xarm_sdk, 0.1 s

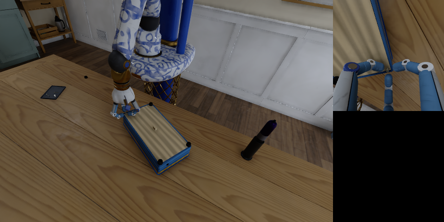R 438 133 69, 0 -1 -100, 35 -94 1, 21, tips 0 -19 133, 16 9 133, -16 9 132. Base. Camera 816 497 577, -67 -30 -68, -48 87 9
arm.set_servo_cartesian([438.0, 132.9, 69.3, 179.7, 0.1, 20.2])
arm.set_gripper_position(128)
arm.move_thumb(0.0, -18.9, 133.1)
arm.move_index(16.5, 9.4, 132.5)
arm.move_middle(-15.7, 9.3, 132.1)
base.move(0.0, 0.0, 0.0)

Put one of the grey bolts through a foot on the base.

arm.set_servo_cartesian([438.1, 133.1, 69.1, 179.7, 0.0, 20.2])
arm.set_gripper_position(102)
arm.move_thumb(0.0, -15.8, 131.5)
arm.move_index(12.9, 7.5, 131.0)
arm.move_middle(-13.2, 7.3, 131.1)
base.move(0.0, -0.1, 0.0)
